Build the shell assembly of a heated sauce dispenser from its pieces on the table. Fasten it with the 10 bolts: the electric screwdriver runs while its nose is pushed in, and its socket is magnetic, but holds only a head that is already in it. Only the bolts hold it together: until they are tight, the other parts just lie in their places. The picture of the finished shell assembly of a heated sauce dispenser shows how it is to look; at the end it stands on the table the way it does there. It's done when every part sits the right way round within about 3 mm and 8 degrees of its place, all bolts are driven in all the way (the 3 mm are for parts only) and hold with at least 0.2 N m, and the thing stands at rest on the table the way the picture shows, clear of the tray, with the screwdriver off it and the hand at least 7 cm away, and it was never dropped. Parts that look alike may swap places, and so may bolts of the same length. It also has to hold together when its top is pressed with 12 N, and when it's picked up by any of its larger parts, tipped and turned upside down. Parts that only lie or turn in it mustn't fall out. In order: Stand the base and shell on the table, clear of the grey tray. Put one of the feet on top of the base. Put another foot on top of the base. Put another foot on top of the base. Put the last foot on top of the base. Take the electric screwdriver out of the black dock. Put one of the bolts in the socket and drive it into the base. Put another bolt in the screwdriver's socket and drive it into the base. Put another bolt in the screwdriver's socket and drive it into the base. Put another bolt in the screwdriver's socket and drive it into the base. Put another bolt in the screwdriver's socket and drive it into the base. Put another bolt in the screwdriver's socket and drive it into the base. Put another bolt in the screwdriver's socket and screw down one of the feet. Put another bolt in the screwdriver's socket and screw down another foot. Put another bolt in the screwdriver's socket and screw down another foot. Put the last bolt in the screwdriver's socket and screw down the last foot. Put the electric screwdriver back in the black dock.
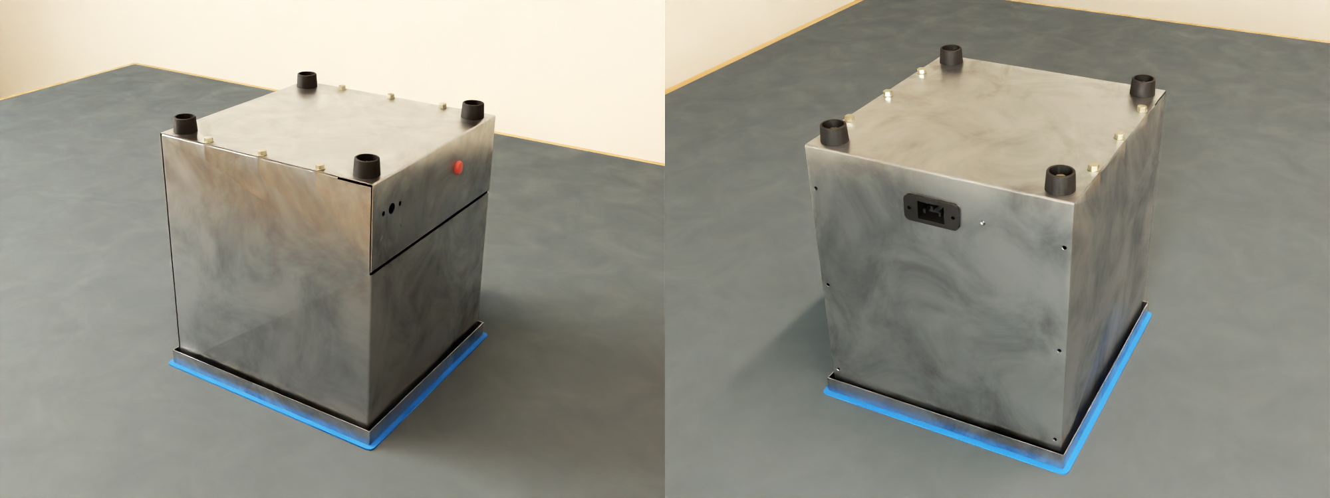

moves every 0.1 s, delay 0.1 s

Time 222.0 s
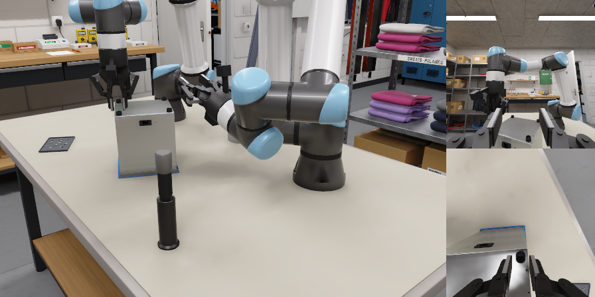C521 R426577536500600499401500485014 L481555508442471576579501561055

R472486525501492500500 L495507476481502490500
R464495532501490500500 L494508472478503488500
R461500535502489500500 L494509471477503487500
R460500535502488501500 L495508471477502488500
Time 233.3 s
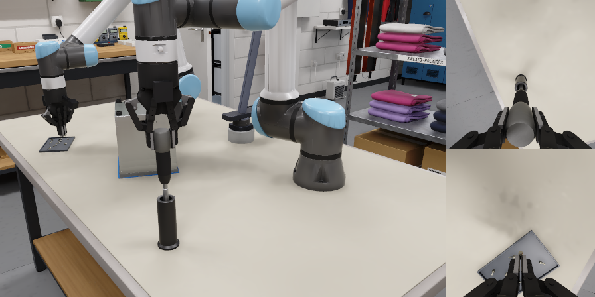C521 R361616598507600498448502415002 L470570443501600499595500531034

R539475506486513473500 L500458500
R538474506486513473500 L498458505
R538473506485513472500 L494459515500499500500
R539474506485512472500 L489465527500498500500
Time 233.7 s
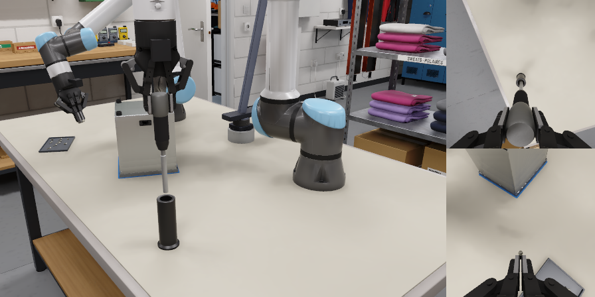C521 R378605601540588474434508425002 L470552445501600499595500532034

R538474506485512473500 L485472537500497500500
R537474506486512473500 L483478542501496500500
R537472506485513472500 L483478544501496500500
R534474505486512474500 L483479543501496500500
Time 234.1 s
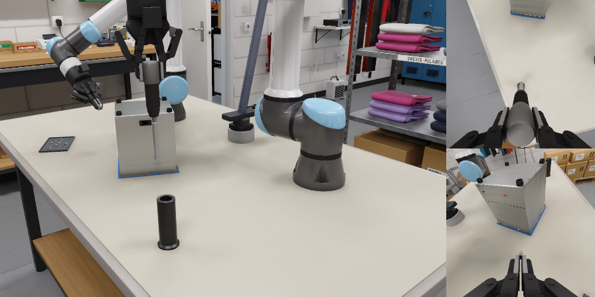C521 R394594603561559448426520435002 L463540461501600499593500536034

R530477505487510477500 L483478544500496500500
R523482504490507482500 L483480545500496500500
R515488503493505488500 L482482546501496500500
R508493502496503493500 L482486546501496500500
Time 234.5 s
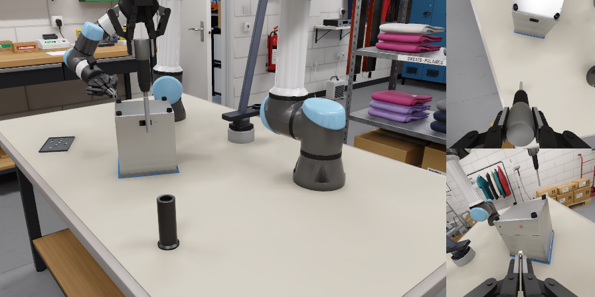C521 R406585605566530431425531442002 L456531481501600498591500542034

R504497501 L482489546501497500500
L481491547501497501500
L482494548501496501500
L482496548501496500500
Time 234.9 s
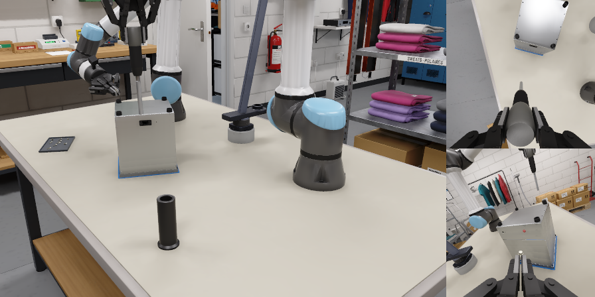C521 R407583606566526429425533442002 L448527501501600499588500547034

L481499548501496500500
L481500548500496500500
L481500548500496500500
L481499548501496501500
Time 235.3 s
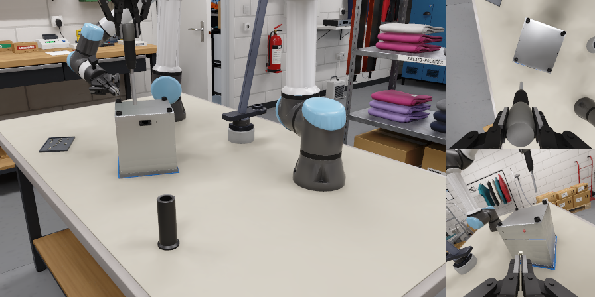C521 R407583605566526429425533442002 L440526523502600498585499552034

L481500547501496501500
L481500547501497500500
L481500547501497500500
L482499548501496500500
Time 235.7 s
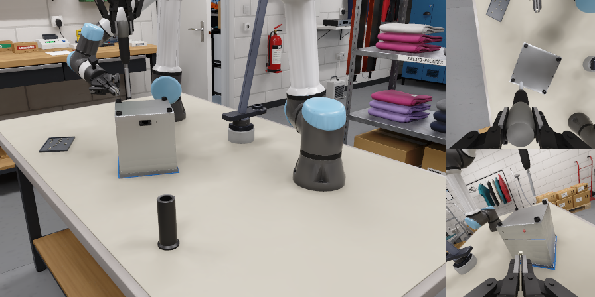C521 R407583605566526429425533442002 L432526543501600499582499557034

L482499549501496501500
L481500548501496501500
L481499547500496500500
L481499546500496500500
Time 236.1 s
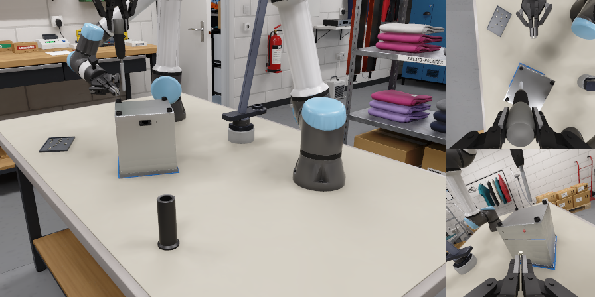C521 R407583605566526429425533442002 L424526565501600499578500562034

L481500548501496500500
L481501548501497500500
L482501547501497500500
L483501544501496500500
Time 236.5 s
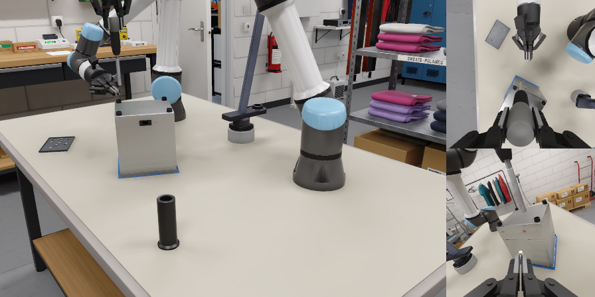C521 R407583605566526429425533442002 L415526586501600499575500566034

L485502539500496500500
L489505527500498500500
L495509512
L499509503
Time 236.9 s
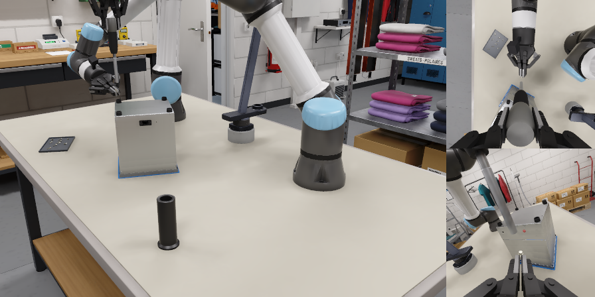C521 R407583605566526429425533442002 L410528600501600499572500569034

hold
hold
hold
R500500500
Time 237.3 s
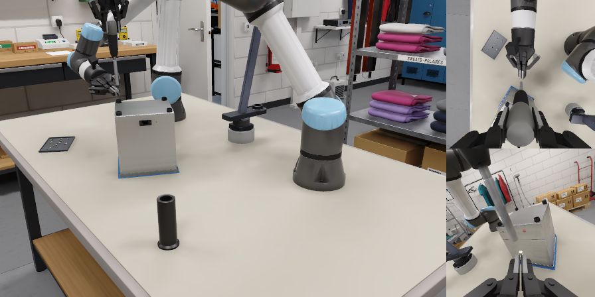C521 R407583606566526429425533443002 L410530600501600499572500569034

hold
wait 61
L499499501
L497500504
L496502507
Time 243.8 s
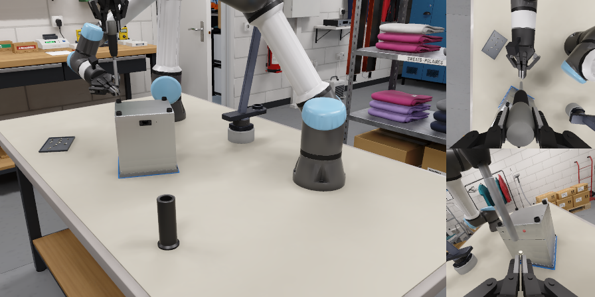C521 R407583606566526429425533442002 L410530601501600499572500569034

L496504507
L497504505
L499504503
L500503501
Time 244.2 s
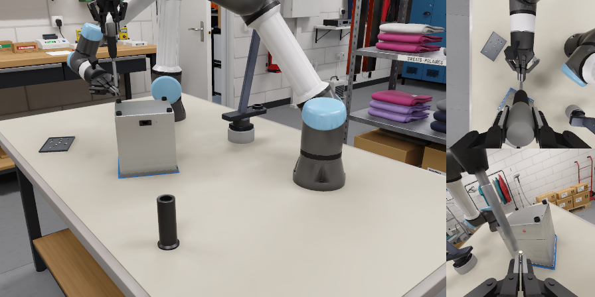C521 R407583606566526429425533442002 L408532603501600499572500569034

L500503500
L500502500
L500501500
L500501500
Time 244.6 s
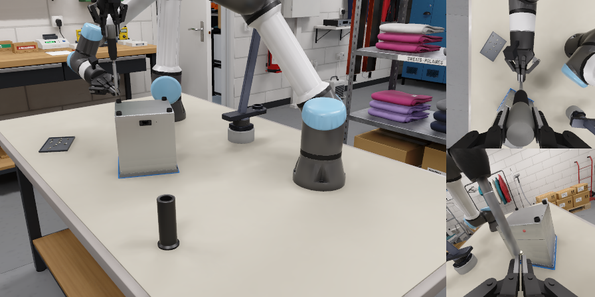C521 R407583606566526429425533442002 L408533603501600499572500569034

L499501499
hold
L499500499
L499500499
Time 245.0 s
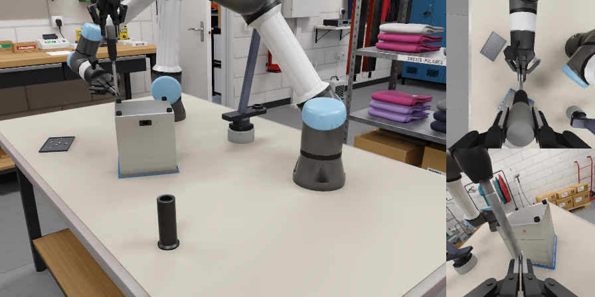C521 R407583606566526429425533443002 L408534603501600499572500569034

L498500499
hold
L499500499
R500499500499500501500 L499500499
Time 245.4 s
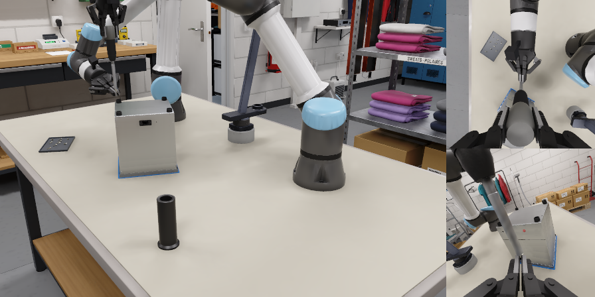C521 R407583606566526429425533443002 L407534603501600499572500569034

R499499500496500505500
R499500500492500510500
R499500499490500512500 L500501500
R499500499490499512500
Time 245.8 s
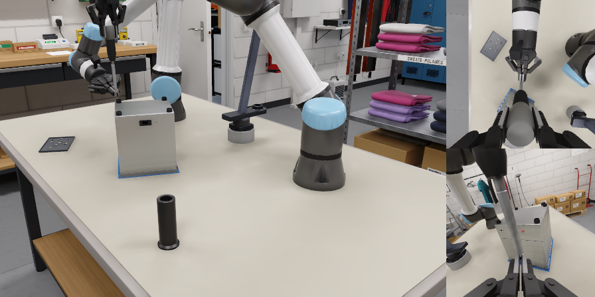C521 R407583606563527427422520440002 L407534602502600499572499569034

R499500499491499512500 L500500501
R499500499492500510500 L501500501500501501500
R499500499495501506500 L501499501500508501500
L500499501501514501500
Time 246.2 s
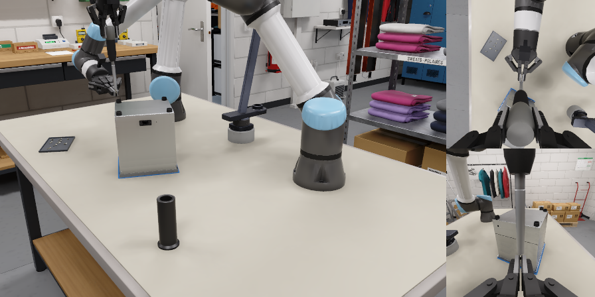C521 R407584605559527424421500439002 L408534603501600499574500568034

L500499501501517500500
L500499501501517500500
L500499501501517500500
L500500500500517500500
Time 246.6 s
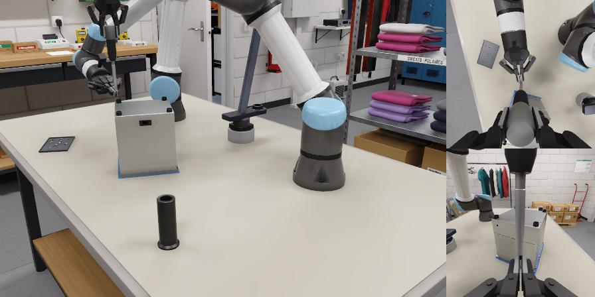C521 R406584605559528424421499439002 L408534603501600499588500547034

L500500500500516500500
L500499500500516500500
L500499500500517500500
L500499500500517500500
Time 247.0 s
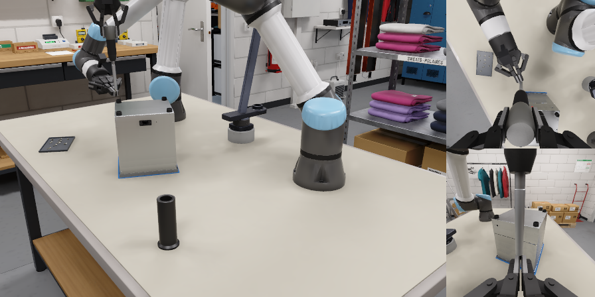C521 R406584605559528424421499439002 L407534603501600499597500523034

L500499499500517500500
L500500499500517500500
L500500500500517500500
L501500500500515500500
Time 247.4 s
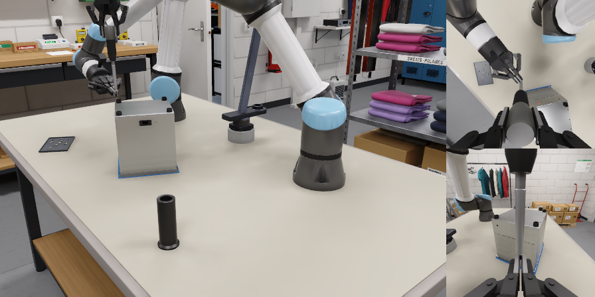C521 R406584605559528424421499439002 L407534603500600499600500497034

L501500500500509500500
R500499500 L500500500
hold
hold
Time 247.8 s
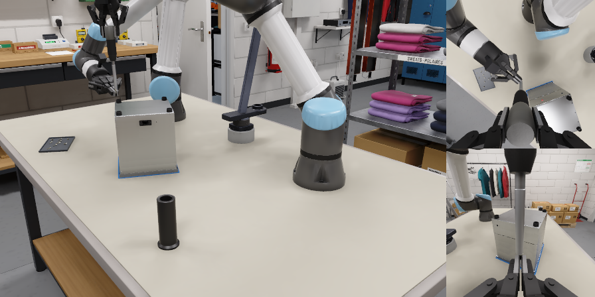C521 R406584605559528424421499439002 L407534603500600499599500486034

hold
L500500500
L500497500500498500500
L501494500500496500500
L501493499500490500500
L501494498500484500500
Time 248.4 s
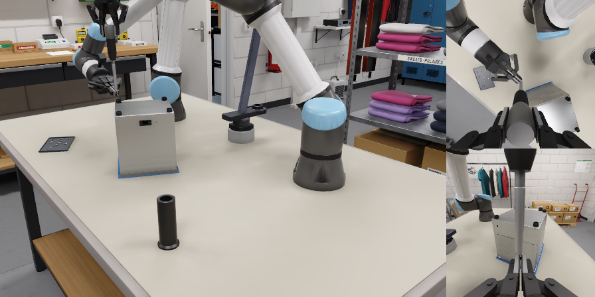C521 R406583605559527424421499439002 L408533603500600499599500489034

R500500500501500499500 L501495497500478500500
R501500500502500497500 L501495497500476500500
R501500501504500494500 L501495497500477500500
R501501501506500492500 L500496498500481500500
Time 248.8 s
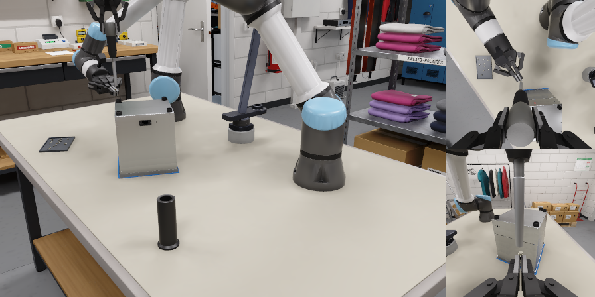C521 R407583605559527424421502439002 L408531602500600499598500519034

R501500501508499490500 L500497499500487500500
R501500501509499489500 L501498499500492500500
R501499501508500489500 L501499499500496500500
R502499500507500491500
